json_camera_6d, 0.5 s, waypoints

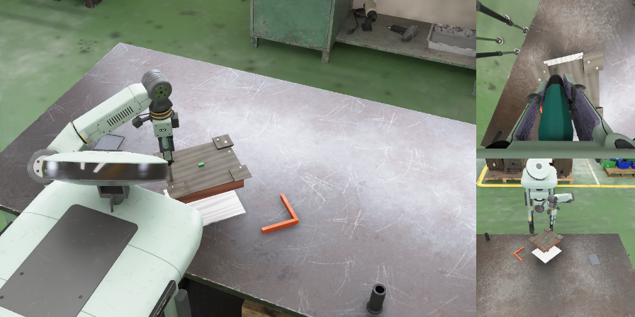R -217 -23 1664, 3 72 69, -14 -68 72, 27. Base. Camera 1448, -1 -73 -69
{"arm": {"position": [-0.217, -0.023, 1.664], "rotation": [-0.989, 0.119, -0.084, -0.142, -0.681, 0.718], "gripper": 0.027}, "base": [0.000, 0.000, 0.000]}

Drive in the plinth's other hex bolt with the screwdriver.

{"arm": {"position": [-0.217, -0.021, 1.667], "rotation": [-0.990, 0.116, -0.086, -0.142, -0.678, 0.721], "gripper": 0.000}, "base": [0.000, 0.000, 0.000]}
